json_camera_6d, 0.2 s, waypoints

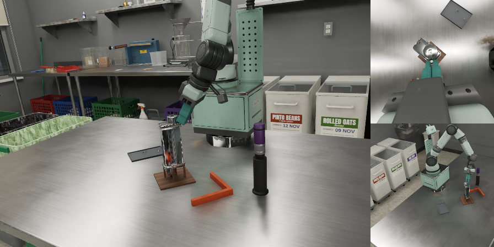R -7 -13 957, -38 80 46, 38 -32 87, 6. Camera 480, -9 -95 -29
{"arm": {"position": [-0.007, -0.013, 0.957], "rotation": [-0.843, -0.505, 0.186, 0.381, -0.316, 0.869], "gripper": 0.006}}

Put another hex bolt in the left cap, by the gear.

{"arm": {"position": [-0.007, -0.011, 0.958], "rotation": [-0.843, -0.505, 0.186, 0.381, -0.315, 0.869], "gripper": 0.000}}
